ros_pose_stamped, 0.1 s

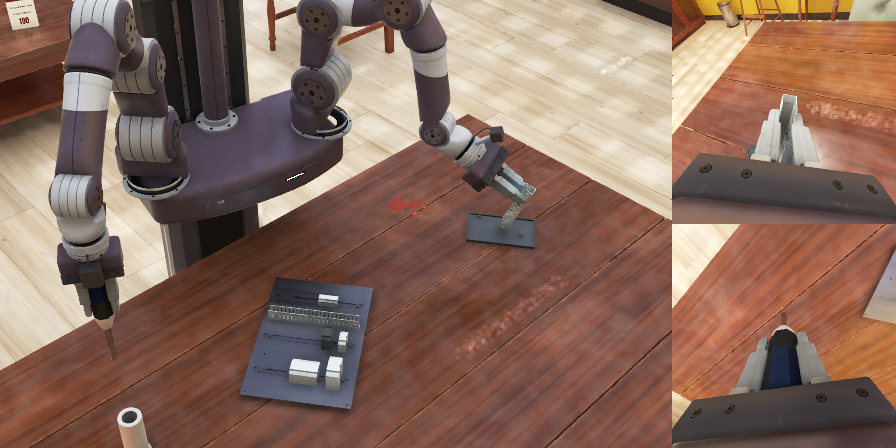R 333 -401 218, 0 0 -100, 32 95 0, 33. L 407 458 149, 67 52 -53, 41 -86 -31, 15. Base. Camera 1382 -608 1218, -65 41 -64, 53 85 1
right_pose: {position: {x: 0.3330, y: -0.4007, z: 0.2176}, orientation: {x: 0.163, y: 0.987, z: 0.000, w: 0.001}}
right_gripper: {position: 0.0325}
left_pose: {position: {x: 0.4074, y: 0.4583, z: 0.1488}, orientation: {x: -0.867, y: -0.120, z: -0.421, w: 0.239}}
left_gripper: {position: 0.0146}
base: {forward: 0.0000, left: 0.0000, turn_left: 0.000}

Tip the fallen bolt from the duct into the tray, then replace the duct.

right_pose: {position: {x: 0.3328, y: -0.4003, z: 0.2190}, orientation: {x: 0.163, y: 0.987, z: 0.000, w: 0.001}}
right_gripper: {position: 0.0004}
left_pose: {position: {x: 0.3940, y: 0.4475, z: 0.1505}, orientation: {x: -0.831, y: -0.114, z: -0.472, w: 0.271}}
left_gripper: {position: 0.0082}
